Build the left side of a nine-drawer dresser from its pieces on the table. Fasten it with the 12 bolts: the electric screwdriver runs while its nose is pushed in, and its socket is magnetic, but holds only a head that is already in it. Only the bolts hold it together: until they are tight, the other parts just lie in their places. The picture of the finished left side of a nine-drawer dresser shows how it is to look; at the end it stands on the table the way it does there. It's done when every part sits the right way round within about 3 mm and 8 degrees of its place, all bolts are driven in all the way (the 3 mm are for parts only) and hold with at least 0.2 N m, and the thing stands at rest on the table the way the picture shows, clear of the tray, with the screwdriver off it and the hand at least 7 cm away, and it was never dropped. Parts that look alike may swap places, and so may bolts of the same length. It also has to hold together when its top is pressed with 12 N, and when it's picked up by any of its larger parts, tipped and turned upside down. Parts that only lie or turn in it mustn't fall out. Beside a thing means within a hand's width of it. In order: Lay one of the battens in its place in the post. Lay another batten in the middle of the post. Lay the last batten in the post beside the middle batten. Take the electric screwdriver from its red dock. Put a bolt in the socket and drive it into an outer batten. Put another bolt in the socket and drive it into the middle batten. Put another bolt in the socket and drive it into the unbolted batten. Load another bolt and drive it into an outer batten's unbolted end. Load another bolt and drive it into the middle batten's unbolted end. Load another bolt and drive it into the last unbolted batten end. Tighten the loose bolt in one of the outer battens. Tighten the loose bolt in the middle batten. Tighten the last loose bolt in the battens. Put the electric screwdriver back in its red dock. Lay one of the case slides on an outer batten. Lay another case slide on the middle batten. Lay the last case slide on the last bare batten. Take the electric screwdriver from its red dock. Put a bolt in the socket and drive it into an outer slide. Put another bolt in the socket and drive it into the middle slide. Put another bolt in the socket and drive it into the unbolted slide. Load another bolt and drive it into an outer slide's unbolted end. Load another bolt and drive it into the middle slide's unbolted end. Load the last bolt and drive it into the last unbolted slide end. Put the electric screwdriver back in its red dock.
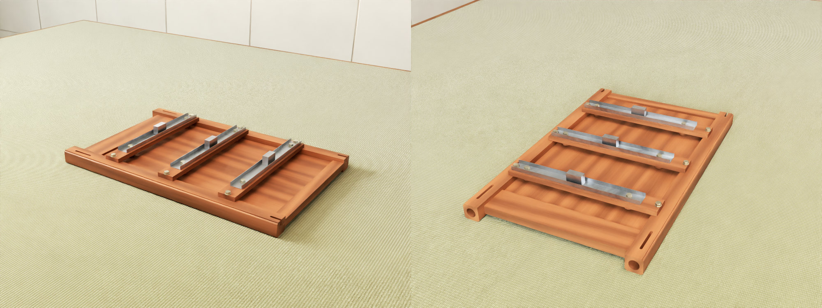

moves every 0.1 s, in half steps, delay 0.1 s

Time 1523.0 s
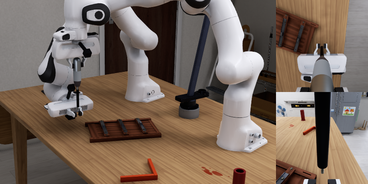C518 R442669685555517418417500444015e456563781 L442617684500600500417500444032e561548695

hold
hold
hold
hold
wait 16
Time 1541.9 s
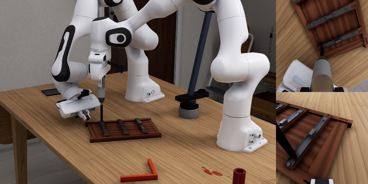C518 R448687717554553434423500437000e462554786 L465645717501600500481500402032e573546708

hold
hold
hold
L500500500
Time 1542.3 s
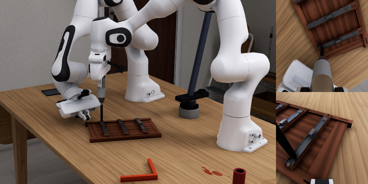C518 R448687717554553434423500437000e462554786 L465645717501600500481500402032e573546708

hold
L500500500
hold
L500500500
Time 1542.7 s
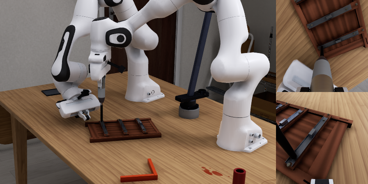C518 R448687717554553434423500437000e462554786 L465645717501600500481500402032e573546708

hold
hold
hold
hold
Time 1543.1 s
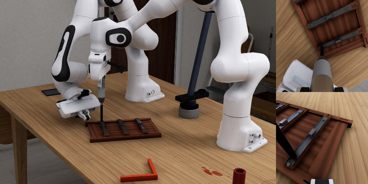C518 R448687717554553434423500437000e462554786 L465645717501600500481500402032e573546708

hold
hold
hold
hold
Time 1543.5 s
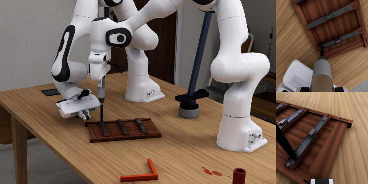C518 R448687717554553434423500437000e462554786 L465645717501600500481500402032e573546708

hold
hold
L500502500
L500504500
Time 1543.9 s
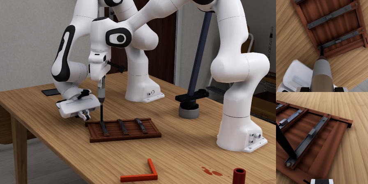C518 R448687717554553434423500437000e462554786 L465645717501600500481500402032e573546708

L501506498
L502508499
L502508499
L502508501
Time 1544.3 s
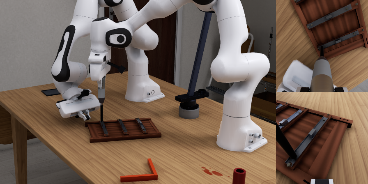C518 R449687717554553434423500437000e462554786 L465646717501600500481500402032e573546708

L502508501
hold
L502508501
hold
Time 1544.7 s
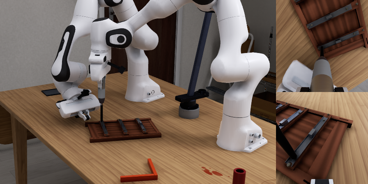C518 R448687717554553434423500437000e462554786 L465646717501600500481500402032e573546708

hold
L501508498
Le495500494
hold
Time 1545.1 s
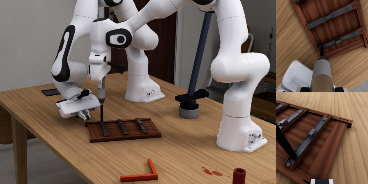C518 R448687717554553434423500437000e462554786 L465646717501600500481500402032e572546708

hold
hold
hold
hold
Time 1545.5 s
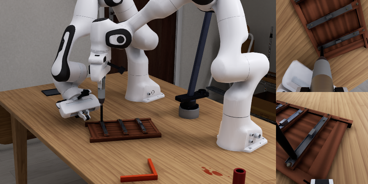C518 R448687717554553434423500437000e462554786 L465646717501600500481500402032e572546708

hold
hold
hold
hold
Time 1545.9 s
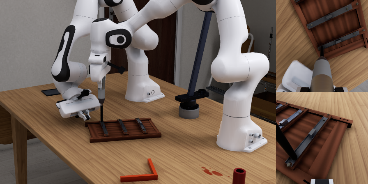C518 R448687717554553434423500437000e462554786 L465646717501600500481500402032e572546708

hold
hold
L502508499
hold
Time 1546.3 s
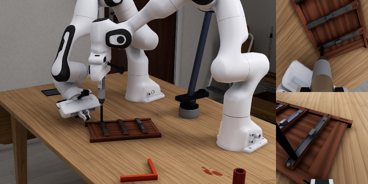C518 R449687717554553434423500437000e462554786 L465647717501600500481500402032e572546708

hold
L502508501
hold
hold
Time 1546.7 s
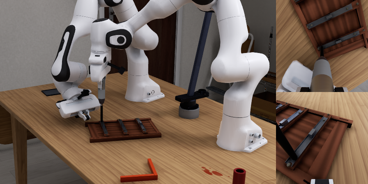C518 R448687717554553434423500437000e462554786 L465647717501600500481500402032e572546708

hold
hold
hold
hold
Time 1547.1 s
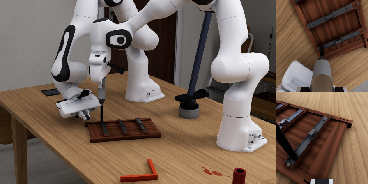C518 R448687717554553434423500437000e462554786 L465647717501600500481500402032e572546708

hold
hold
L500508500
hold
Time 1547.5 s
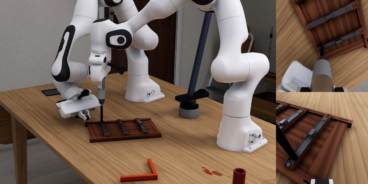C518 R448687717554553434423500437000e462554786 L465647717501600500481500402032e572546708

hold
hold
hold
hold
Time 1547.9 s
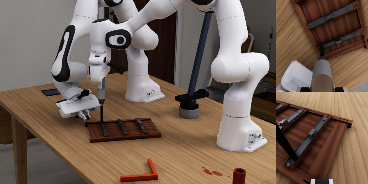C518 R448687717554553434423500437000e462554786 L465647717501600500481500402032e572546708

hold
L502508499
hold
hold
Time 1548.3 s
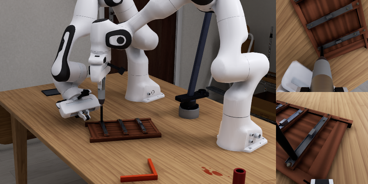C518 R448687717554553434423500437000e462554786 L465647717501600500481500402032e572546708

hold
hold
hold
hold
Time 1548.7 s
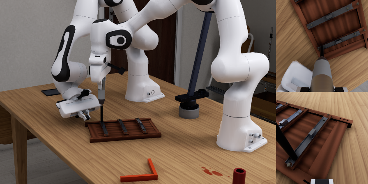C518 R448687717554553434423500437000e462554786 L465647717501600500481500402032e572546708

hold
hold
hold
hold
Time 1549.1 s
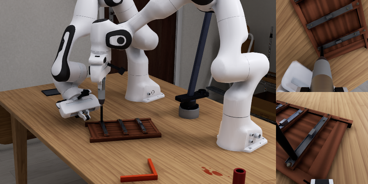C518 R448687717554553434423500437000e462554786 L465647717501600500481500402032e572546708

hold
hold
hold
hold
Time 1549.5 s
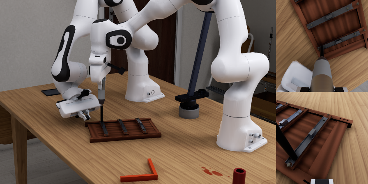C518 R449687717554553434423500437000e462554786 L465647717501600500481500402032e572546708

hold
hold
hold
hold
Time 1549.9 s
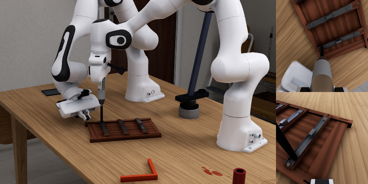C518 R448687717554553434423500437000e462554786 L465647717501600500481500402032e572546708

hold
hold
hold
hold
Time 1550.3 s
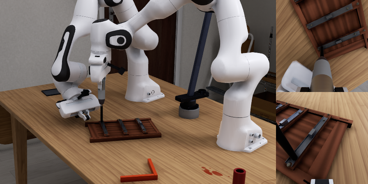C518 R448687717554553434423500437000e462554786 L465647717501600500481500402032e572546708

hold
hold
hold
hold
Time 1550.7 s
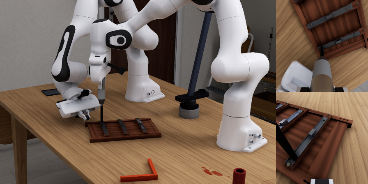C518 R448687717554553434423500437000e462554786 L465647717501600500481500402032e572546708

hold
hold
hold
hold
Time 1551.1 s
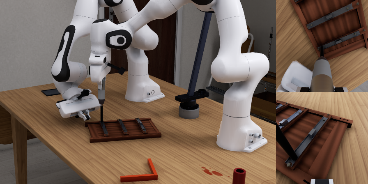C518 R448687717554553434423500437000e462554786 L465647717501600500481500402032e572546708

hold
hold
hold
hold
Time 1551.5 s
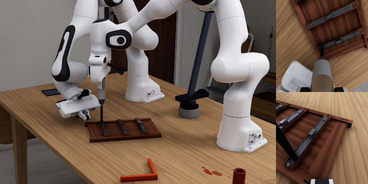C518 R448687717554553434423500437000e462554786 L465647717501600500481500402032e572546708

hold
hold
hold
hold
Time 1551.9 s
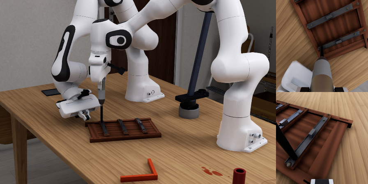C518 R448687717554553434423500437000e462554786 L465647717501600500481500402032e572546708

hold
hold
hold
hold
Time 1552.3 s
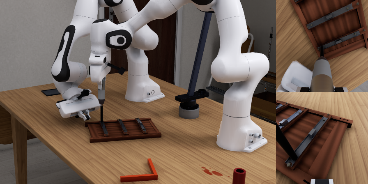C518 R448687717554553434423500437000e462554786 L465647717501600500481500402032e572546708

hold
hold
hold
hold
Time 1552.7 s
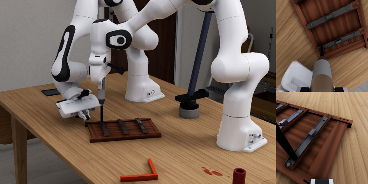C518 R448687717554553434423500437000e462554786 L465647717501600500481500402032e572546708

hold
hold
hold
hold
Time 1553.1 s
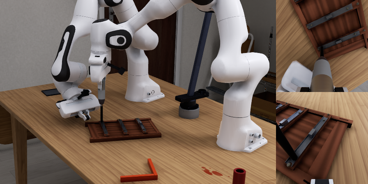C518 R448687717554553434423500437000e462554786 L465647717501600500481500402032e572546708

hold
hold
hold
hold
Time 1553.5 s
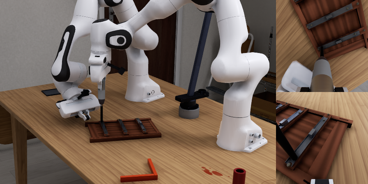C518 R448687717554553434423500437000e462554786 L465647717501600500481500402032e572546708

hold
hold
hold
hold
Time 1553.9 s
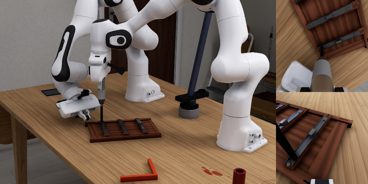C518 R448687717554553434423500437000e462554786 L465647717501600500481500402032e572546708

hold
hold
hold
hold
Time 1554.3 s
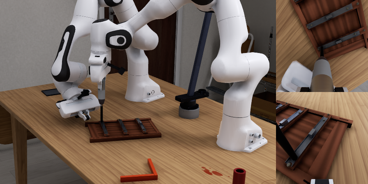C518 R448687717554553434423500437000e462554786 L465647717501600500481500402032e572546708

hold
hold
hold
hold
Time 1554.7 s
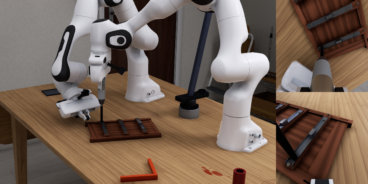C518 R448687717554553434423500437000e462554786 L465647717501600500481500402032e572546708

hold
hold
hold
hold
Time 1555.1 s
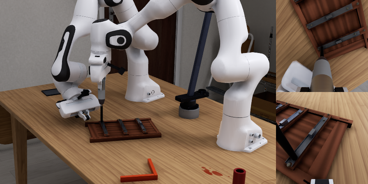C518 R448687717554553434423500437000e462554786 L465647717501600500481500402032e572546708

hold
hold
R500502500
R500504500 L502506501
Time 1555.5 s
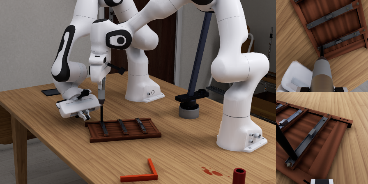C518 R448687717554553434423500437000e462554786 L465647717501600500481500402032e572546708

R500508500
R500508500 L502504501
R500506500
R498504499 L500502500
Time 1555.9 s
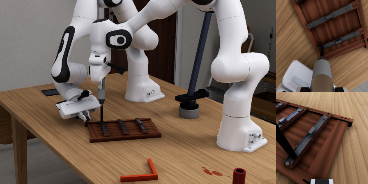C518 R449688717554552434423500437000e461555785 L465647717501600500481500402032e572546708

R500504500
L500502500
R500502500
R500502500 L502502501
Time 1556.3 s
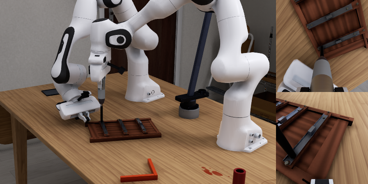C518 R449689717554552434423500437000e461556785 L464647717501600500481500402032e572546708

R500502500 L500500500
R500502500
L500500500
R500504500 L500498500
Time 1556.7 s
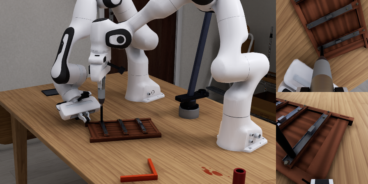C518 R448689717554552434423500437000e461556785 L464647717501600500481500402032e572546708

L500496500
L500492500
L499488502
L498482501
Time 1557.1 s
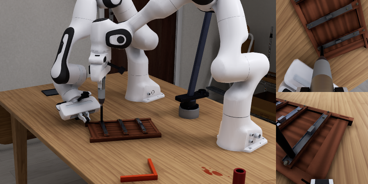C518 R448689717554552434423500437000e461556785 L465646717501600500481500402032e573546708

L498478501
L500474500
R501502502 L500476500
R501498502 L498482499
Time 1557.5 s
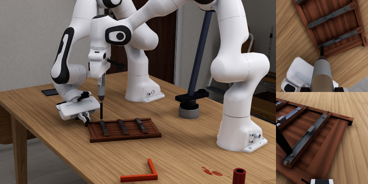C518 R448689717554552434423500437000e461556785 L464642717501600500481500402032e574545706

R501484502 L500488500
R502470501499500502540 L501488502
R503456503500496508500 L502478501
R506450508500494513500 L501466498
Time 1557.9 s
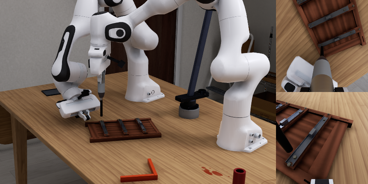C518 R449685717553553434423499437000e464552787 L464639717501600500481500402032e575544705

R507446511501490519500 L504452493
R512450514501486523500 L513446485
R516454515500482527500 L525442472e530468442
R520462518502480530500 L536444456
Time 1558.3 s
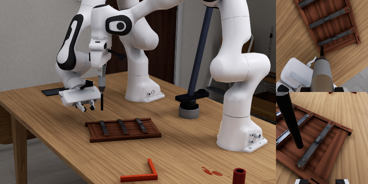C518 R451674720550561438429488431040e475542794 L466629715501600500481500402032e580539698

R521468521503480530500 L547450441
R519468520503478530500 L558462432
R519468520504478528500 L563470421e544484338
R521466519504476528500 L563474416
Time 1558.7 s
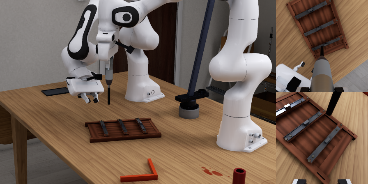C518 R455666724544572447445475420040e487536801 L477620702501600500481500402032e589533669

R520466518504476528500 L557474413
R518464516505476526500 L548478408
R520464518505476526500 L537478405e552516430
R521464519507474527500 L528480400
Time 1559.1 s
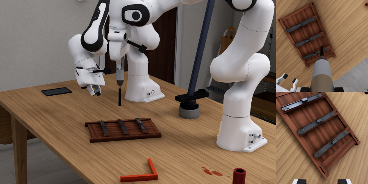C518 R459659728536582456466468412040e498532809 L488615683501600500480500402032e601536646

R519462520507474525500 L520486397
R517462520508474523500 L516492396e534514469
R517462520508472523500 L514494398
R517464520510472522500 L516496396
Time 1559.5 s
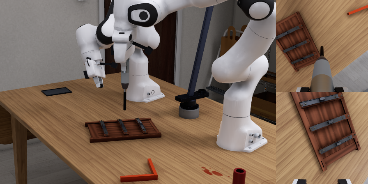C518 R463651733528590467490468406040e509531819 L493613661501600500480500402032e609539638

R517464520510472522500 L521498396
R516464522511472520500 L525496397e537512482
R519464520509470519500 L530496398
R519464520511470518500 L538498401
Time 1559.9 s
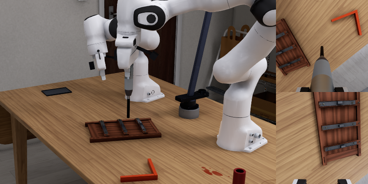C518 R467643737518596478515475404040e520532829 L497613639501600500480500402032e616542633

R520464518513470519500 L544500402
R517462520514472517500 L547500406e545516490
R517464520512472514500 L550498409
R515466521512472514500 L553496407
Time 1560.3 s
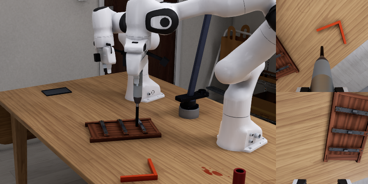C518 R471635742509599490539488409040e529535836 L507613618501600500480500402032e626546630

R515470519513476512500 L558494411
R512476514510482509500 L561494414
R508484507507486504500 L566496419e546516506
R505490504505492504500 L571498423
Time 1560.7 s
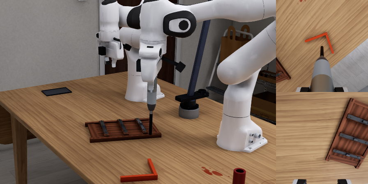C518 R473630745501600499554498416040e534538841 L519612599501600500480500402032e636551629

L576500429
R500498500500500500500 L579502432
L583502437
L589502441
